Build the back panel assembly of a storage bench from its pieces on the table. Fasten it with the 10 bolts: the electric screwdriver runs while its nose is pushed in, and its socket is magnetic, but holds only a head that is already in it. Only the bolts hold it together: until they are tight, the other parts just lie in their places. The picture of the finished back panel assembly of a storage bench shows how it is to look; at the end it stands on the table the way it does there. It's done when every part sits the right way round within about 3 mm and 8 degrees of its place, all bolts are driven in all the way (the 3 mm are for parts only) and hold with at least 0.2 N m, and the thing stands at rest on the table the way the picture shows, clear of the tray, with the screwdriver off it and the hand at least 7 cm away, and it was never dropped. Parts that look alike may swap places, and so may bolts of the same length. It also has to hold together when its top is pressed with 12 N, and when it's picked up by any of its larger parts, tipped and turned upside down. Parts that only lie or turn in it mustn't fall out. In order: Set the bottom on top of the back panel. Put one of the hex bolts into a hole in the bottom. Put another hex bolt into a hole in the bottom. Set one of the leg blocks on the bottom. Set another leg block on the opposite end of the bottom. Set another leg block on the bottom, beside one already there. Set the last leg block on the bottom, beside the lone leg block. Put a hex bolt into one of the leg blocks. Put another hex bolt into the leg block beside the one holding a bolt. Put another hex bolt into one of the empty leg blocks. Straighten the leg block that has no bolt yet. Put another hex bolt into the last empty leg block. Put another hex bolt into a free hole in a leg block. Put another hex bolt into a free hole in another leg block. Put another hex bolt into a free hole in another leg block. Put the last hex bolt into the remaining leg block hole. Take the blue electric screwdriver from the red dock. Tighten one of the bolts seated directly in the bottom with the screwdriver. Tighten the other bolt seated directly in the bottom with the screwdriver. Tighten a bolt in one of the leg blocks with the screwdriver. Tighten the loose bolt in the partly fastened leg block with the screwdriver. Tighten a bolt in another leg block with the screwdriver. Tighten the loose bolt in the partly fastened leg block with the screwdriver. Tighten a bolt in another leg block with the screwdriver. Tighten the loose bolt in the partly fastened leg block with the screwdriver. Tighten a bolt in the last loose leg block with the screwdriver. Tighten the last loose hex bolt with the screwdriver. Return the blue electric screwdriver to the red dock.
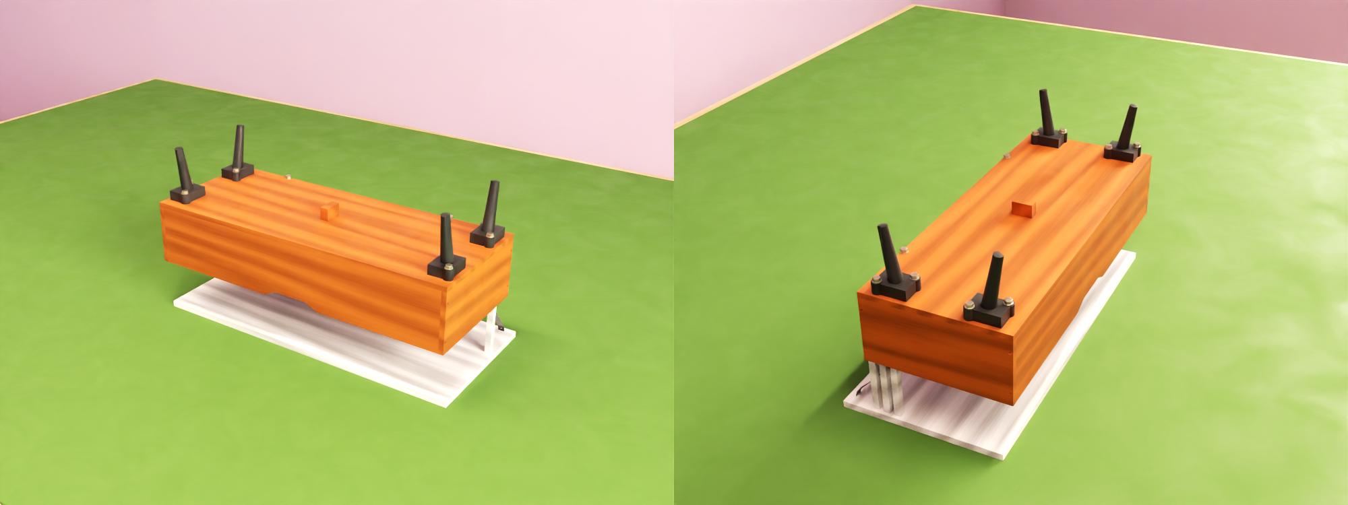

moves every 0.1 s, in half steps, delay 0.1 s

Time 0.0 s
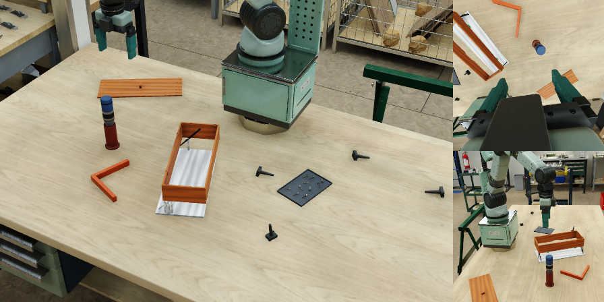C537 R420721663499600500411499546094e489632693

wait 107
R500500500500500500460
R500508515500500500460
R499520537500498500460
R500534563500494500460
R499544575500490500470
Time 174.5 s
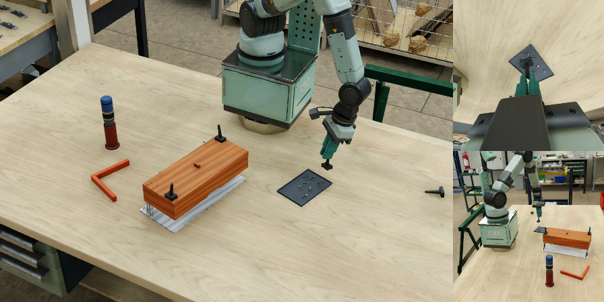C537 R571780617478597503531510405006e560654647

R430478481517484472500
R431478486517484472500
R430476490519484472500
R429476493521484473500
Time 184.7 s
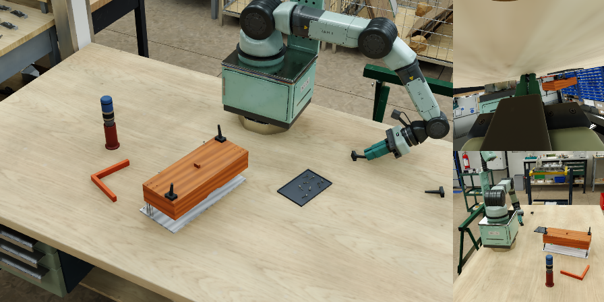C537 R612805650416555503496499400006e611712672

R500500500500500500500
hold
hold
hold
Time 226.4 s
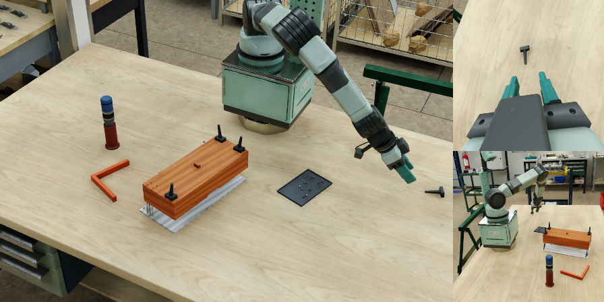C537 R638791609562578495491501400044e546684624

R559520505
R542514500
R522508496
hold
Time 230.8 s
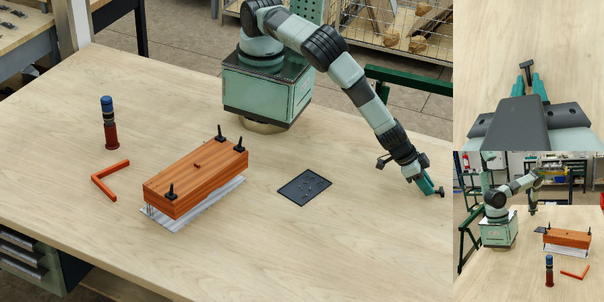C537 R653806609560579487479500402020e566698627

R500504500500500500480
hold
hold
R502504501
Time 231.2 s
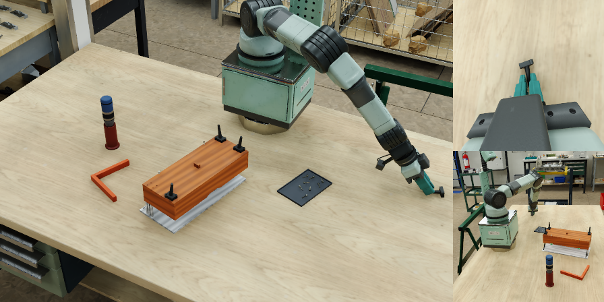C537 R653806609560579487478500402008e566698627

hold
hold
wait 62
R498502501
R490486499
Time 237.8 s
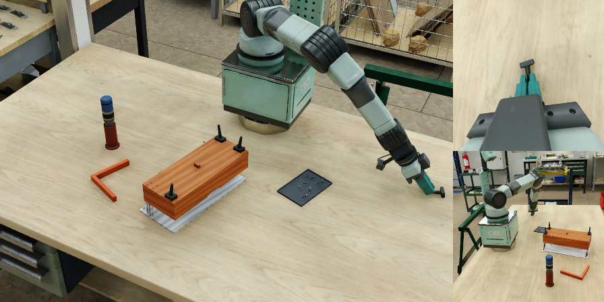C537 R653806609561578486478500402007e566698627

R479464494499498502500
R454454486499494502500
R426458482501490502500
R410464481501486502500
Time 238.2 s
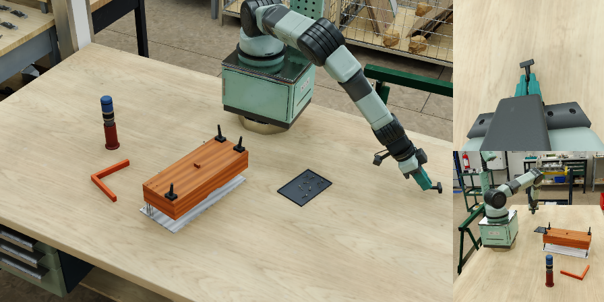C537 R648800608560579487480499402007e561692627

R403466483501482504500
R403470488500480506500
R405470488500478506500e436458504
R402472487500478508500
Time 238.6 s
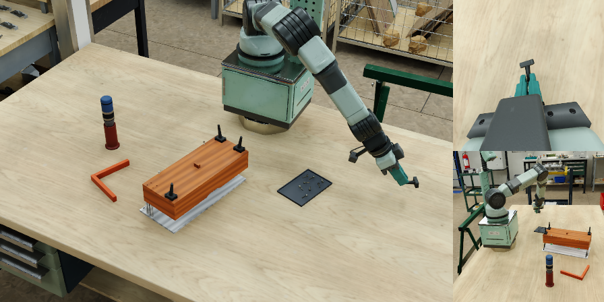C537 R628793605559581495492499400007e544683625

R400476487499480510500
R395476488497480511500
R397474490496480513500
R392474493495482515500
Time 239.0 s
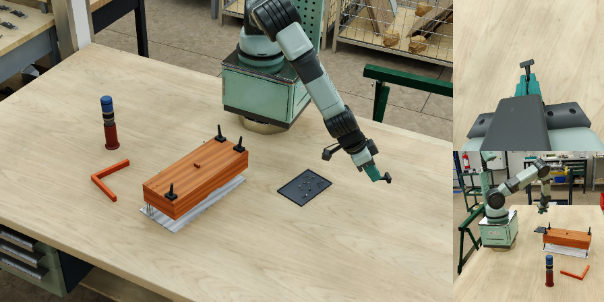C537 R606787602553585502508498400007e532674627

R393474495495484515500
R393476493494484515500
R397478494493484517500
R395476494492486519500
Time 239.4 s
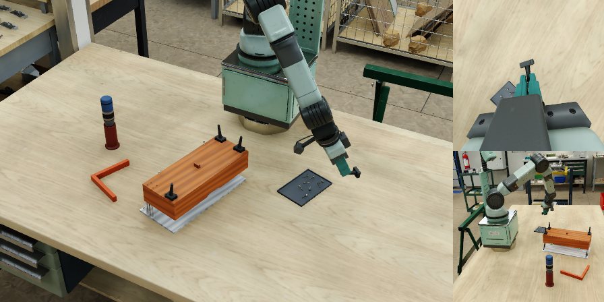C537 R583782601543590504521495402007e523664633

R395474496490486520500
R395474494490486520500
R396474492487486521500e495458536
R397476490487488521500
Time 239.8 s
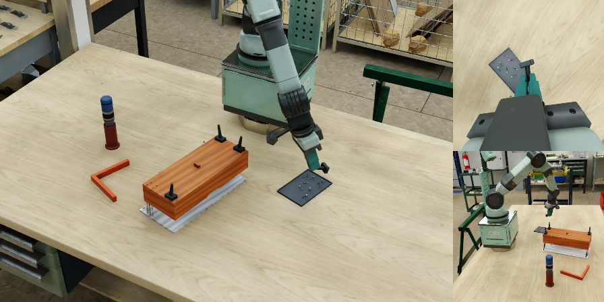C537 R560776600530595502532492406007e518654640

R395476488485488523500
R391476486482488524500
R394478483482490524500
R395478481480490525500
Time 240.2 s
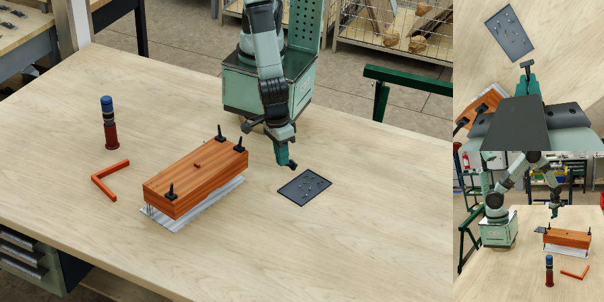C537 R537771598514599493542487410007e516647648

R398476478478490525500
R399476476478490525500
R396478477477490527500
R396480479476490526500
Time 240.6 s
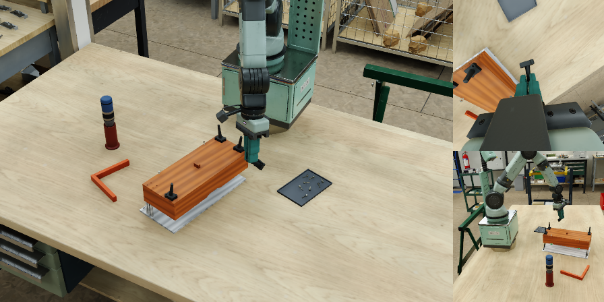C537 R515766593497598478552483416007e516642653

R396482479474490526500
R400486478473492527500
R405488482473492527500
R407488483474492526500e538522472
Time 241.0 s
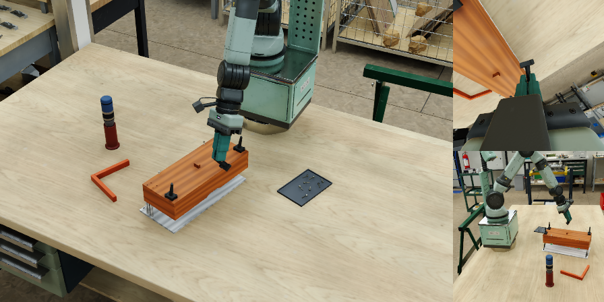C537 R493762589481590460561479424007e521641653

R407490483474492526500
R407492483473492527500
R411494484473492527500
R412500486474492526500
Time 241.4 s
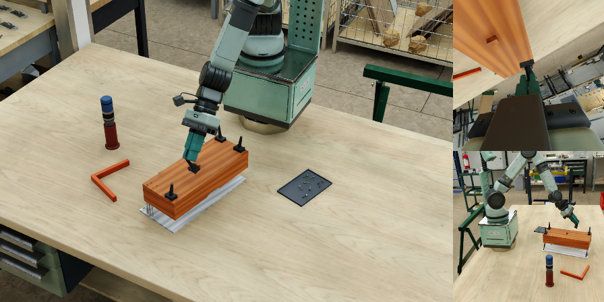C537 R473760586469575442570477432007e526647646

R417506490476492526500
R429514491476494524500
R444518492479494521500e476568453
R460522494482496518500
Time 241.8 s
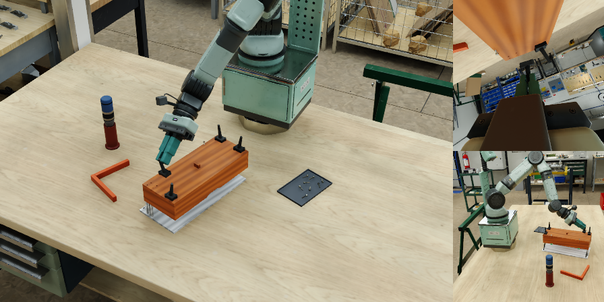C537 R456761583460557428578480441007e524660635

R478522498488498513500
R492516500494498507500
hold
R500500500
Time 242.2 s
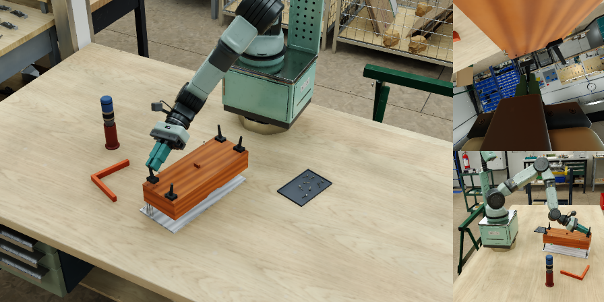C537 R450765583457546422581482444007e521671628

R500500500
hold
hold
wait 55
R500506500
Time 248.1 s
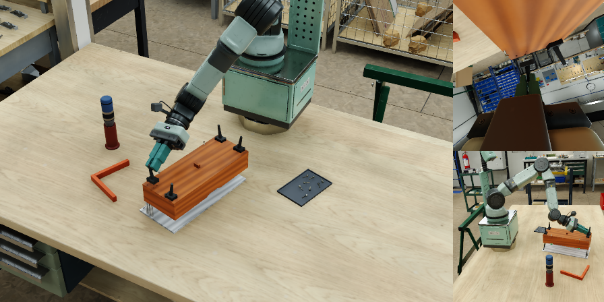C537 R450765582457546422581482444007e521671628

R498512501
R497514503
R498512501
R499510502
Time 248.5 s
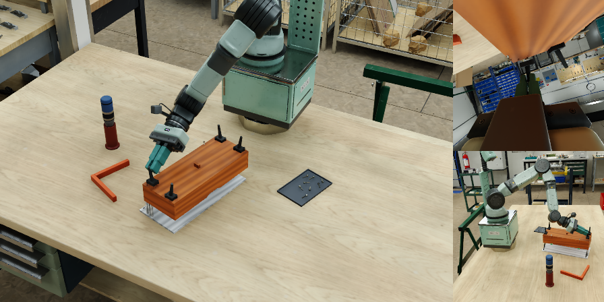C537 R449768583457546422581482445007e521673628

R499508502
R499506502
R498504499
R498504499
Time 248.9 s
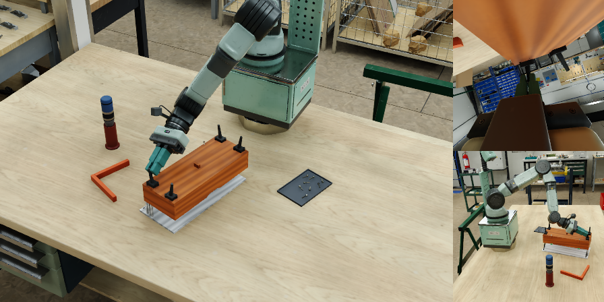C537 R449769583457546422581482444007e520674627

R500506500
R500506500
R500508500
hold
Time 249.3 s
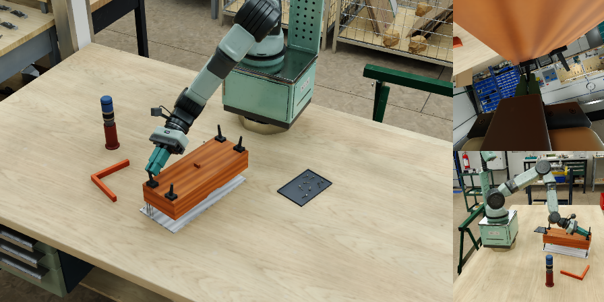C537 R449769583457545422581482445007e520675627

R500508500
hold
hold
hold
hold
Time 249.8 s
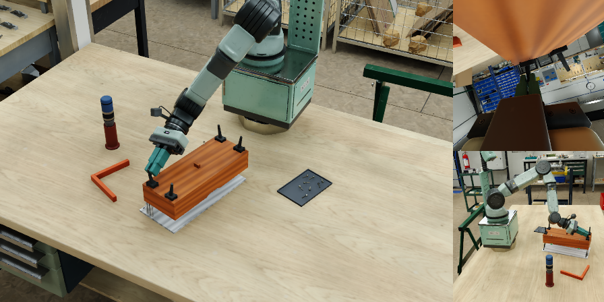C537 R449769583457545422581482445007e520675626

R501506502
R501504504
R500502506
R498502506
R497502503
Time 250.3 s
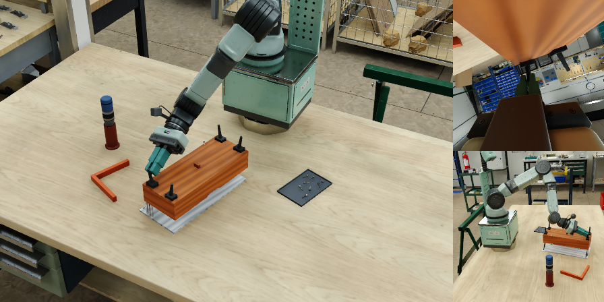C537 R449769583457545422581482445007e520675627

R496502501
R497502497
hold
R503500497
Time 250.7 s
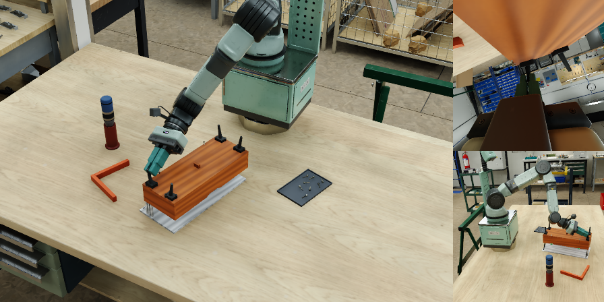C537 R448770583457546422581482444007e520675627

hold
R505502497
R504502499
R504502501
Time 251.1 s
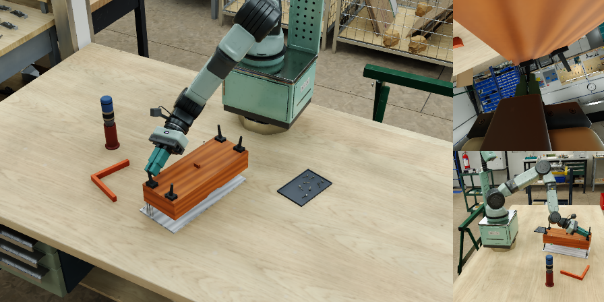C537 R449770583457546422581482444007e520675627

hold
R501502502
R501502504
R499502504
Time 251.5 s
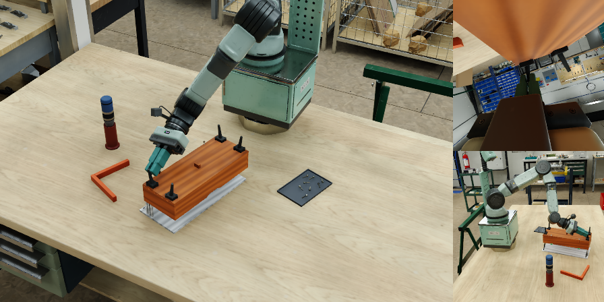C537 R449770583457546422581482444007e520675626

hold
R496502499
hold
R497502497
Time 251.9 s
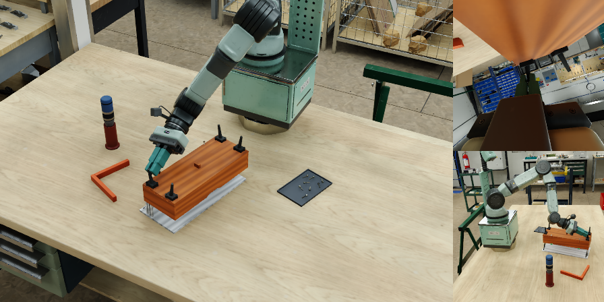C537 R449770583457546422581482445007e520675627

R499502498
hold
R501502498
hold
R502502499
hold
